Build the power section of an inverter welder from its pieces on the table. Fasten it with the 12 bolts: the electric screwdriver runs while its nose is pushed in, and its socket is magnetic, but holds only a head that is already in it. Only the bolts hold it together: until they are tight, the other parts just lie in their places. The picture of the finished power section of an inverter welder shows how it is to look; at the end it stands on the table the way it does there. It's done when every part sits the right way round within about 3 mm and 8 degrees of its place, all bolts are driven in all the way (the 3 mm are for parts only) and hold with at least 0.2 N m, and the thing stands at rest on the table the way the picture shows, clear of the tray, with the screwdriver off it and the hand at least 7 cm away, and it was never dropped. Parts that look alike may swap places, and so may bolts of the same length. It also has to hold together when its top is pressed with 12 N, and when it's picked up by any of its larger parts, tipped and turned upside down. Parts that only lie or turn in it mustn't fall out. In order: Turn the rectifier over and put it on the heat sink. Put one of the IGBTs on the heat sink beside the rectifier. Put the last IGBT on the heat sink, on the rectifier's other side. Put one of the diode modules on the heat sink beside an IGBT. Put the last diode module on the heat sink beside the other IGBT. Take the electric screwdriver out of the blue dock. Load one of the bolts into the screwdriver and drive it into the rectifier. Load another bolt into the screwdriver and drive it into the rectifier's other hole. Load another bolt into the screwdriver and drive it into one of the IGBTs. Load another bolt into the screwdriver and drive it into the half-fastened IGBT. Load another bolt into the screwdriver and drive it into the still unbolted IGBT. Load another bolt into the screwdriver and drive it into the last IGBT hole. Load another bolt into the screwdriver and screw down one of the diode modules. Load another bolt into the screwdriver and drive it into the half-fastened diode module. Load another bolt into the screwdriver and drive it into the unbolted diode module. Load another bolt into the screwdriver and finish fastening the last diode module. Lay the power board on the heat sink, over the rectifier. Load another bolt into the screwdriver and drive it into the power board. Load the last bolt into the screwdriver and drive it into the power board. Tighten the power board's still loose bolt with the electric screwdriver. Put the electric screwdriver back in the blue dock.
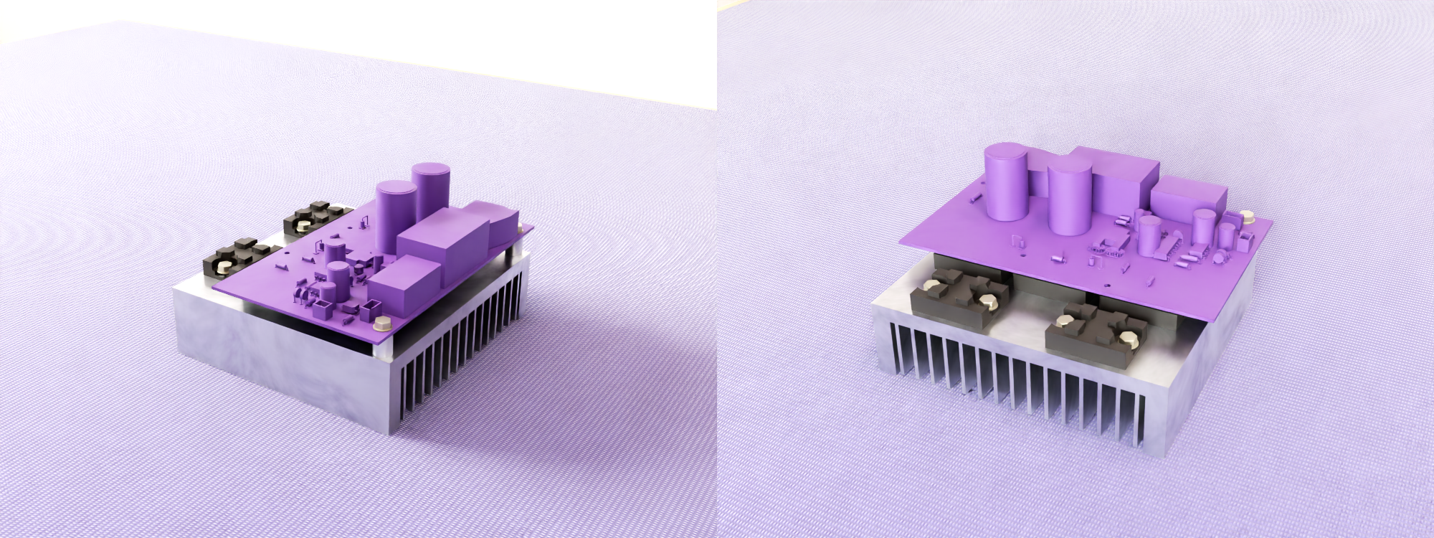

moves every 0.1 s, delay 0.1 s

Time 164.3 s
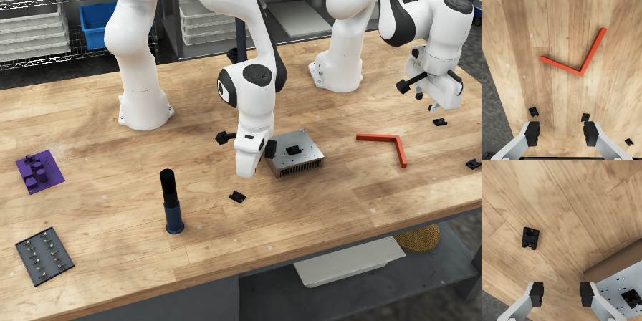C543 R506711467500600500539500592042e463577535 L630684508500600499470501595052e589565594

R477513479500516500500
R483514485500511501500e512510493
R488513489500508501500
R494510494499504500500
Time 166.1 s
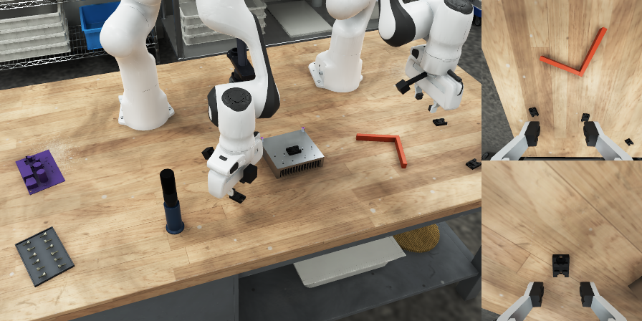C543 R498719460500600500557500582042e469582530 L630684508500600499470501595052e589565594

R500515499
R500516498
R500514499
R500511500
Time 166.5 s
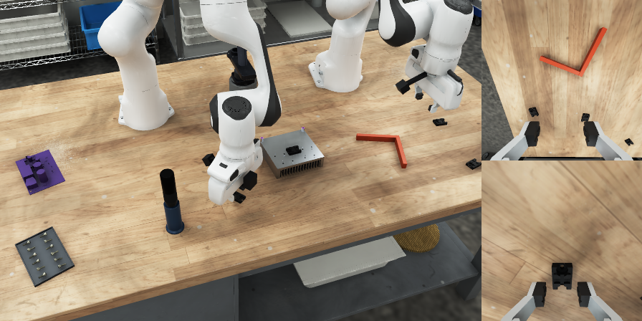C543 R498726459500600500557500582036e473587527 L630684508500600499470501595052e589565594

R501506500
R501504500
hold
hold
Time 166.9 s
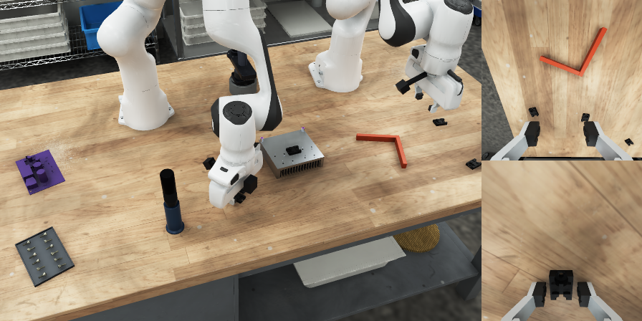C543 R498728459500600500557500582036e474588526 L630684508500600499470501595052e589565594

R500500500500500500463
hold
hold
hold
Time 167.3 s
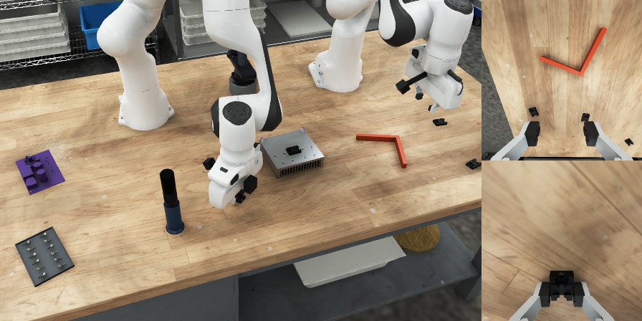C543 R498728459500600500557500582024e474588526 L630684508500600499470501595052e589565594

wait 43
R500499500 L501501501500500500503
R499497500 L503503504
R500493500 L507507508500500500495
R501487500499501500500 L512511513500501500500
R503482502497501499500 L518515519500502500489
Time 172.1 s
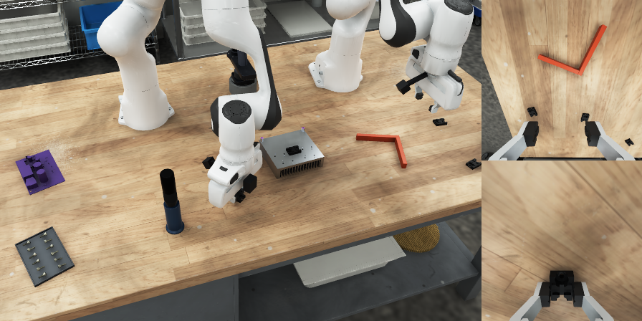C543 R498726459500600500557500582024e472586527 L632686510500600500470501595053e591565594

R506479505492502497500 L523518524500502500500
R507481506490503497500 L522518523500502500500
R505489504e489491502 L513511514
R501497501e485493488
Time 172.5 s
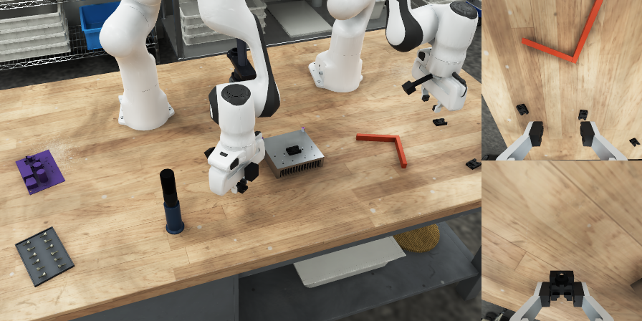C543 R500718461503599489560507580024e468581531 L640693519500600499473500596044e595565592

Re483494481
Re482495482 L499500500
Re483496483
Re483496483
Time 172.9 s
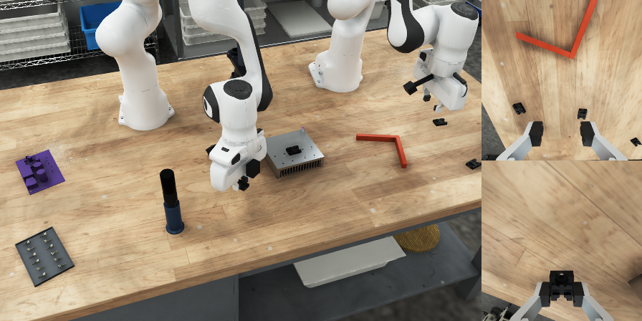C543 R500718461502599489560508580024e462579525 L641693519500600499473501596044e595565593

Re483497484
Re483498484
Re483498484
R500500500e483499484
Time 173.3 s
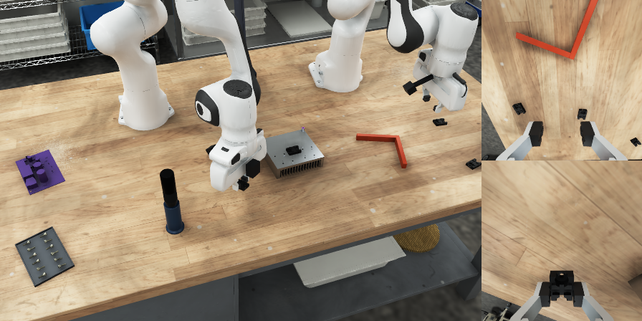C543 R500718461502599489560508580024e455579519 L641694519500600499473501596044e595565592

Re483500484
Re483500484
Re482501484
Re482502484
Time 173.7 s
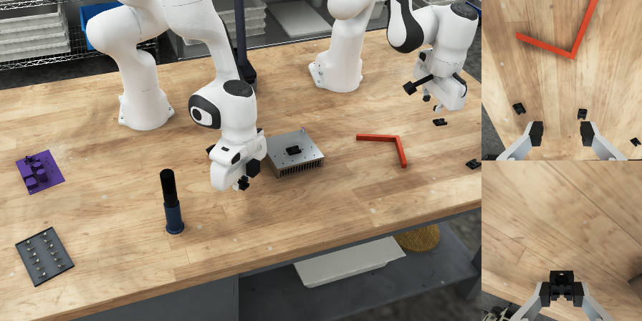C543 R500718461503599488560508580024e449579513 L641694519500600499473501596044e595565592

Re481503484
Re481503484
Re479504483
Re478505483
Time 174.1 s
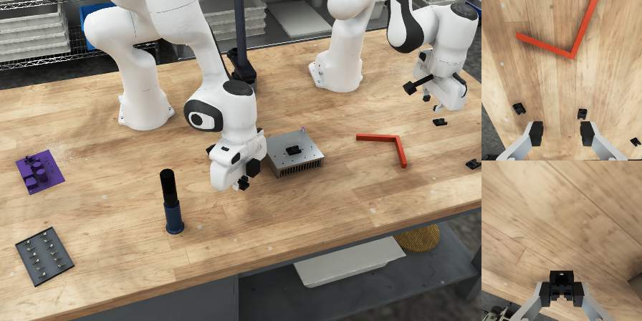C543 R500718461503599489560508580024e442580507 L641694519500600499473501596044e595565592

Re477506482
Re475508482
Re473509481
R503497501496501498500e482505490 L505503505
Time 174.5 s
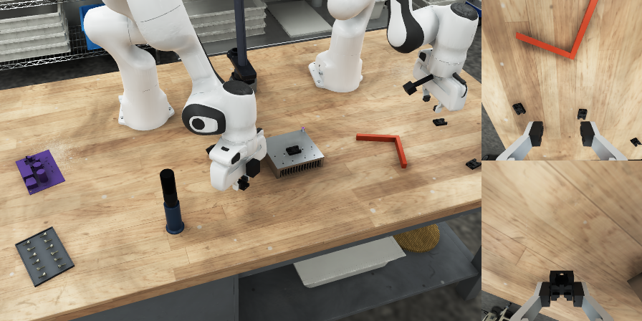C543 R500718461503599489560508580024e432582500 L641694519500600500473501596044e595565592

R509489505488503496500 L515509515500501500500
R514483510482504494500 L523515523500502500500
R516482511481504493500 L524517523500502500500
R514485511482504493500 L521516520500502500500
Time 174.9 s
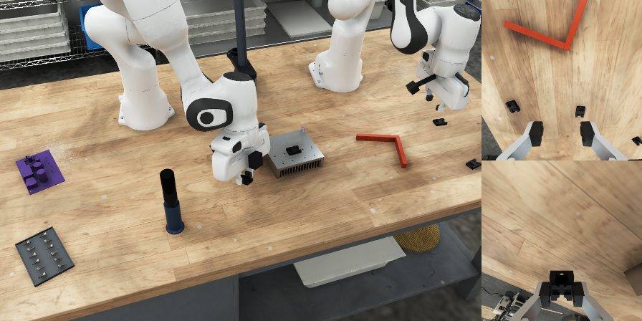C543 R504713464508595470564518574024e437578507 L647698526500600500475500597044e600565591

R514485511482504493500e507490519 L520516520
R516483513478505492500 L522517522500502499500
R519480515475505490500 L525519524500502499500
R519480514477504490500 L521518521500502500500
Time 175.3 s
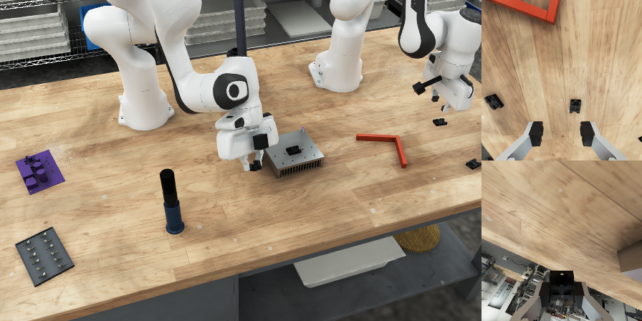C543 R511706469516580443572530562024e441574517 L656705534500600500478501598044e609567590

R513486510484503493500e504496512 L514513514
R508491507489502496500e492501492 L509509509
R507493507490502496500e483507475 L507507507500500499500
R508492506490502495500e478512466 L507508508
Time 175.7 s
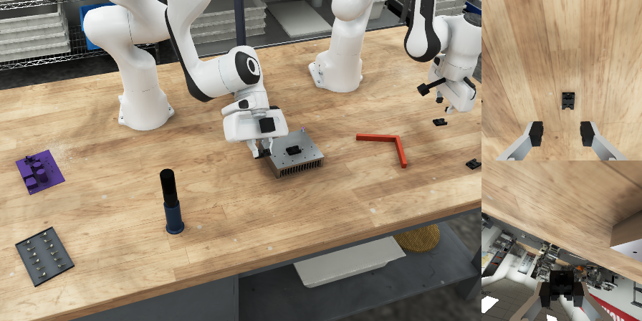C543 R515701472520565427577535553024e440573519 L662710540500600499480501598044e614568589

R509490506489501494500e480517463 L507509508500501500500
R511487507486502493500e482525457 L508512508500501500500e518506500
R513485510484502491500e487534452 L508514508
R511488509486502492500e494533459 L505513506
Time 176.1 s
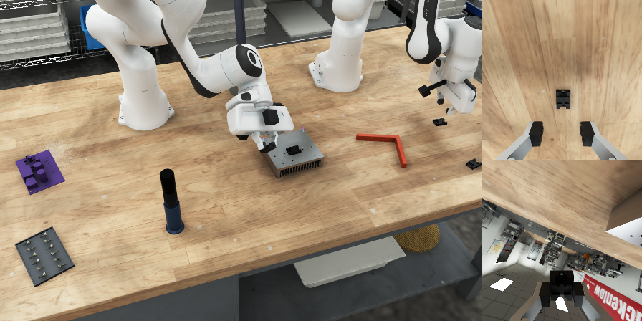C543 R520696476523548416582537543024e431583499 L665715544500600500481500598044e622571588

R507492506490501495500e500525473 L502508502
R503496504494501498500 L500504500
hold
hold
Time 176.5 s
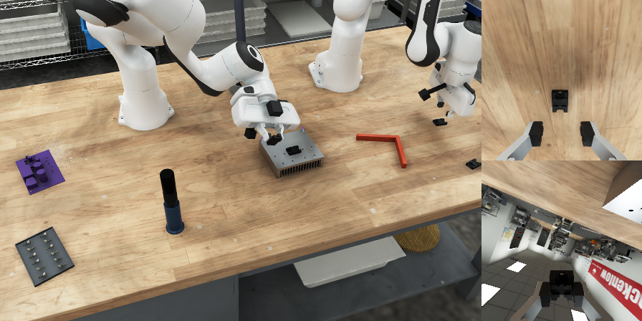C543 R523692478524536410585536537024e430589492 L666717544500600499481501598044e624572588

hold
hold
R500501500
hold
hold
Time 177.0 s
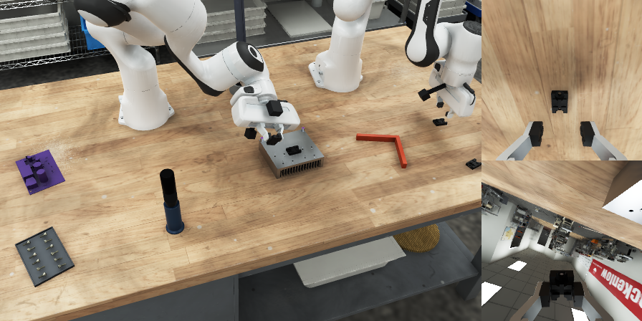C543 R523692478524536410585536537024e431589492 L666718544500600499481501598044e624572587

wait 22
R500500500500499501500
R501500500499498503500
R501500501498497507500e502499501
R501501501497495513500
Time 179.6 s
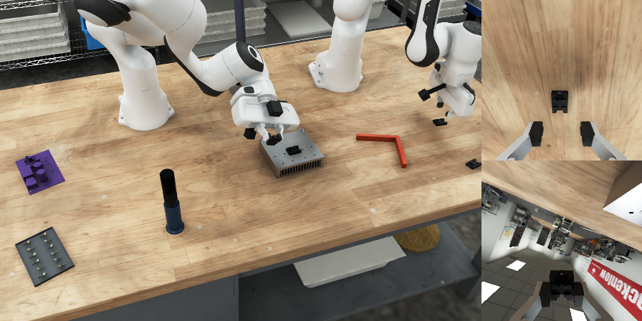C543 R523692478524536410583539538024e431589493 L666718544500600499481501598044e624572587

R500501501495493519500
R500501501494490524500
R501501502493489528500
R501502502493488530500e508492511
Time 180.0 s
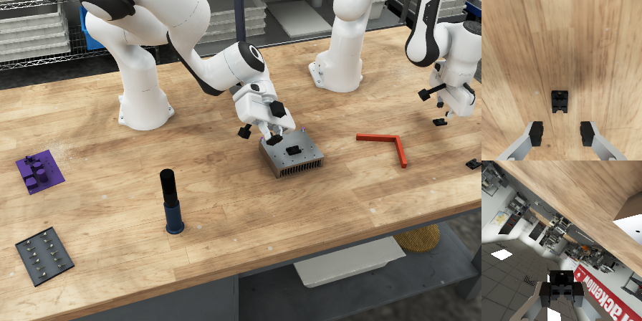C543 R523693478524536410563565543024e435585497 L666718544500600499481501598044e624572587

R502502503493488531500
R501502501493488531500
R502501502493487531500
R500501502494487530500e504493510
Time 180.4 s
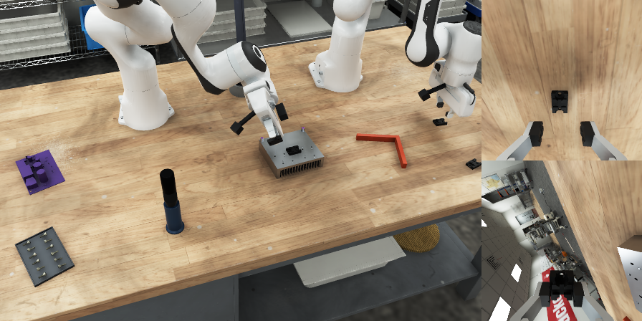C543 R523694479524537410518589541024e439582503 L666718544500600499481501598044e624572587

R501501502494487530500
R501502502494487531500
R502502502494487531500
R502503502495487530500
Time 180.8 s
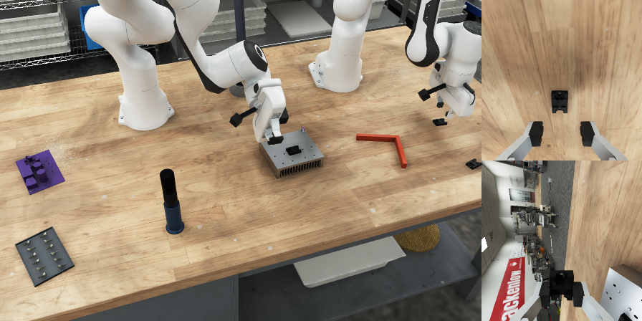C543 R524694480524539411475591533024e440580506 L666718544500600499481501598044e624572587

R501502502495486530500e503497507
R501502503495486530500
R501502503495486530500
R501503502496486529500
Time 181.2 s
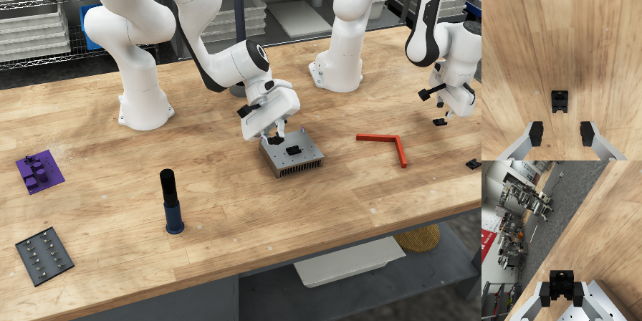C543 R524696481523542413428568514024e443578510 L666718544500600499481501598044e624572587

R501503502497485529500
R501503502497485528500e500497505
R501502502497484528500
R501503502497484528500
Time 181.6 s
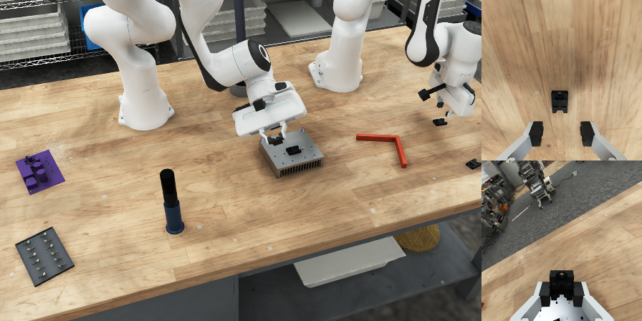C543 R525697482523547415406532492024e443577513 L666718544500600499481501598044e624572587

R502503502498484528500
R501503503499484528500
R502502503499483527500e498498502
R502503504500482527500
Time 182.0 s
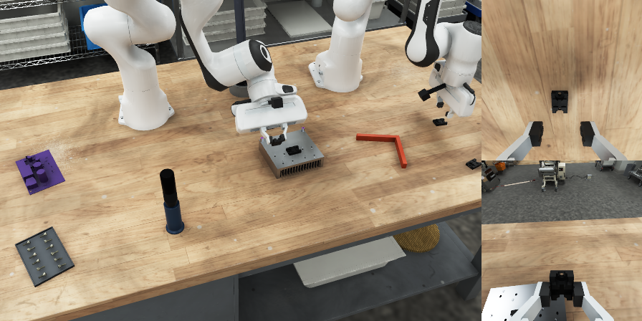C543 R525698483522553418404496472024e444576515 L666718544500600499481501598044e624572587

R501504503501481527500
R501504504501481526500
R501505504502480526500
R502504504504479525500
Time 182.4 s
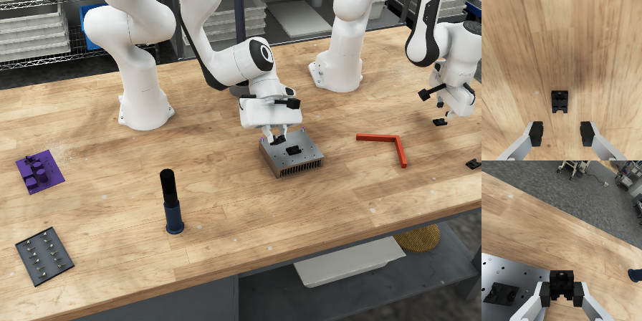C543 R526699484521562424424461447024e443575516 L666718544500600499481501598044e624572587

R503503503505479524500
R502504503506479523500
R502506505508478522500e496503492
R502506505510478521500
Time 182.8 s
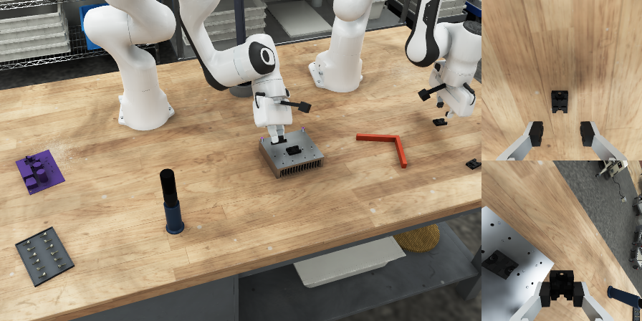C543 R527701486518575436467444424024e442575515 L666718544500600499481501598044e624572587

R502506506513478519500
R502506507516478518500
R502506507518479515500e490510479
R503507507521482513500
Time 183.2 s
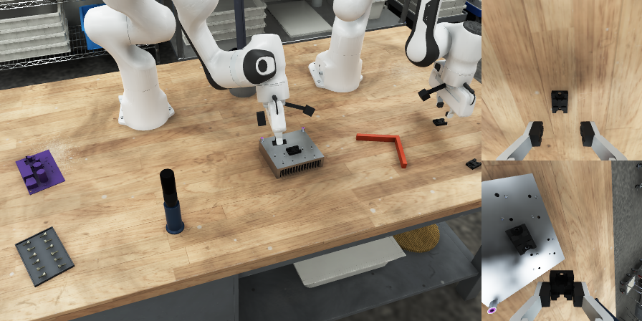C543 R528704489513590458509457410024e439578509 L666718544500600499481501598044e624572587

R502509506523486511500
R502511506522489509500
R501512506518492506500
R501512505513496504500
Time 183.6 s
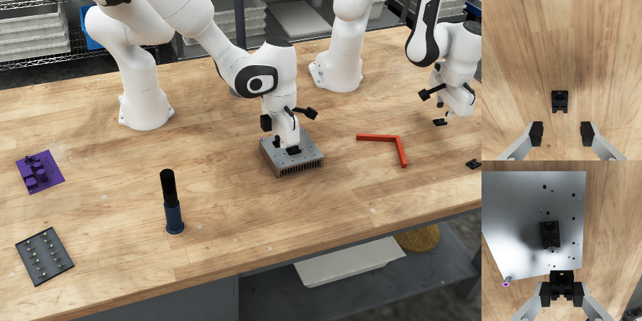C543 R528708492504599490532490406024e434587495 L666718544500600500481501598044e624572587

R501511503508499503500
R500509500
R500506500
R500503500
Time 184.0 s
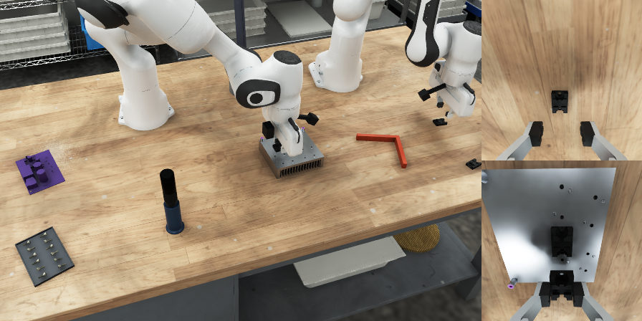C543 R529712493500600501534501406024e434591491 L666718544500600500481501598044e624572587

R500501500500499500500
hold
hold
hold
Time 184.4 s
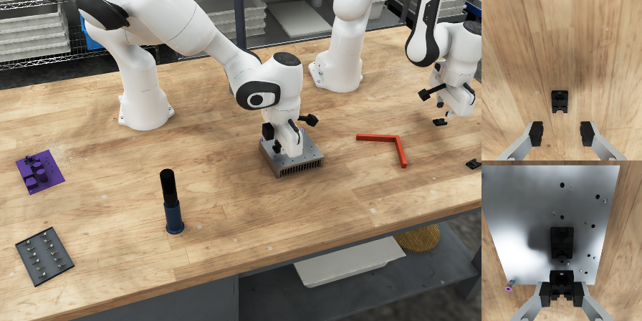C543 R529712493500600500535500406024e435592491 L666718544500600499481501598044e624572587

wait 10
R500501500
R500503501
R500505501
R501507500
R501508499
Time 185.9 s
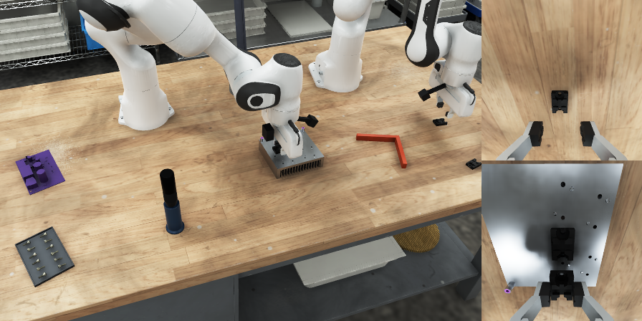C543 R529714493500600500535500406024e436593490 L666718544500600499481501598044e624572587

R500508499
R499506500
R499504500
R499503500
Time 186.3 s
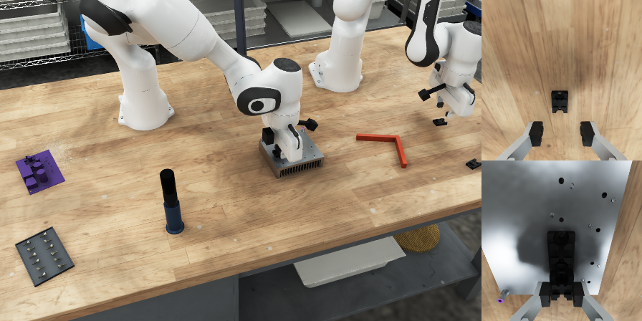C543 R529717493500600500535500406024e436594489 L666718544500600499481501598044e624572587

R500503500
hold
R500502500
hold
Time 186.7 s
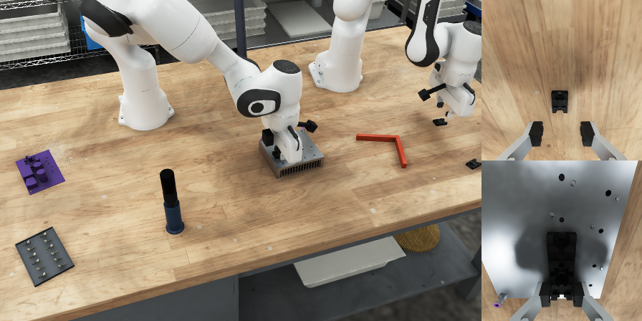C543 R529718493500600500535500406024e437595489 L666718544500600499481501598044e624572587

hold
R500502500
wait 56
L500501500500500500503
L500503500
L500507499500501500495
L500511499
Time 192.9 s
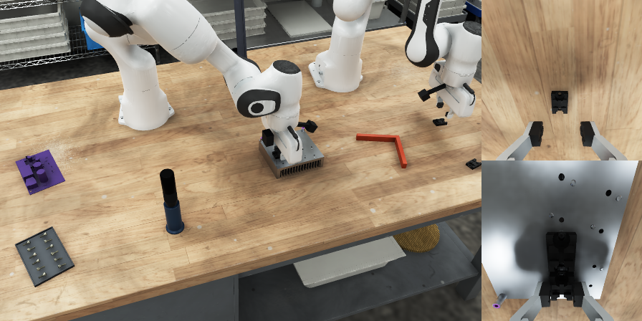C543 R529718493500600500535500406024e437595489 L666718544500600499481501598047e625573587

L499515499501500500490
L498517499
L499515499
L500511499
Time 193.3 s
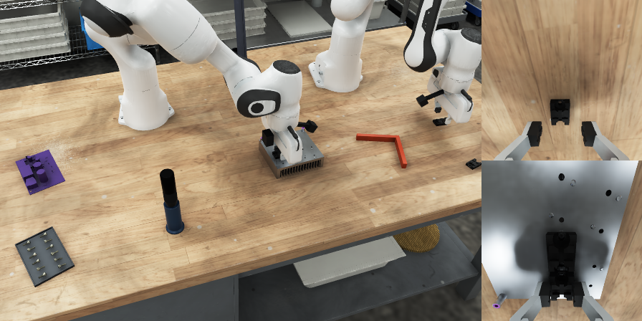C543 R529718493500600500535500406024e437595489 L665725544500600500481500598044e631577582

L500508500
L499506500
L500503500
hold
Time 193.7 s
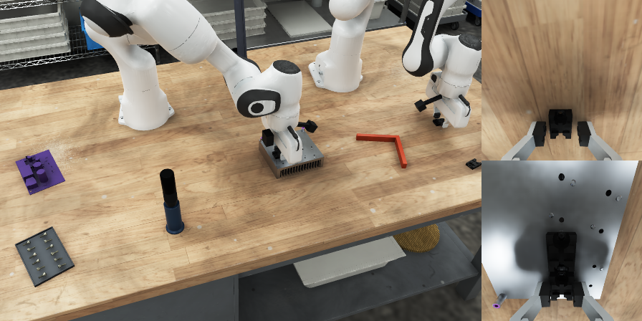C543 R529718493500600500535500406024e437595489 L665728544500600500481500598037e632579580

hold
L500500500500500501463
hold
L500500500500500500500
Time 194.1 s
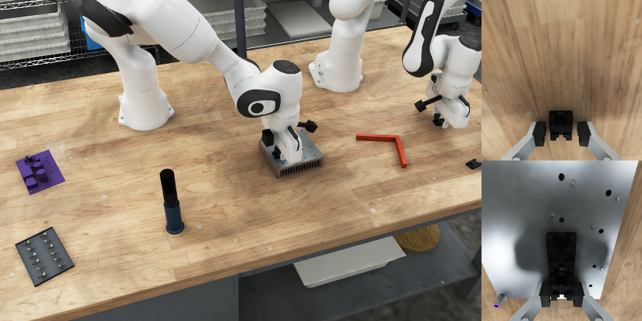C543 R529718493500600500535500406024e437595489 L666728544499600500481500598025e633579580

hold
hold
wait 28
R500502500500500500515
R500502500500500500507
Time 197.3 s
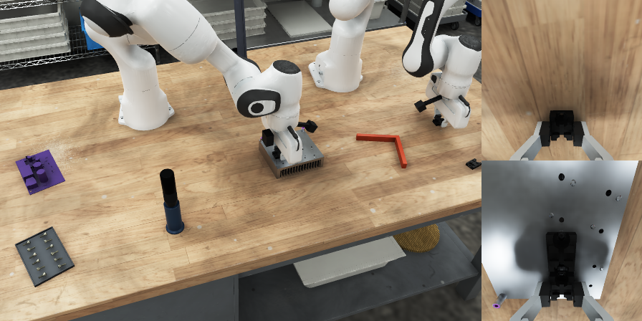C543 R529718493500600500535500406024e437595489 L665728544500600500481500598024e633579580

hold
hold
hold
R500498500 L500498500
